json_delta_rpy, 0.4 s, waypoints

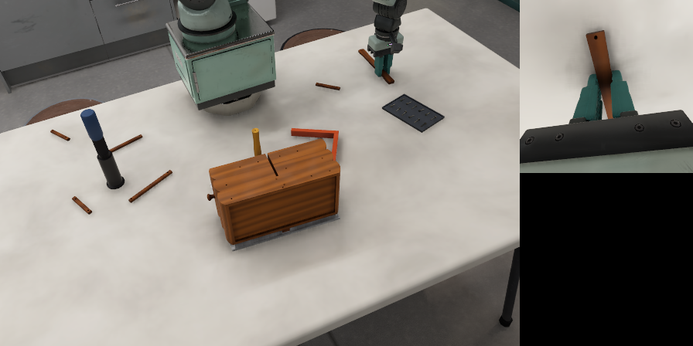R 124 476 12, 0 0 -100, -8 -100 0, 18. Camera 1240 -337 920, -67 22 -70, 39 92 -8

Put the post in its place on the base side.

{"arm": {"position": {"x": 21.3, "y": -29.8, "z": 35.2}, "grip": 0.00}}
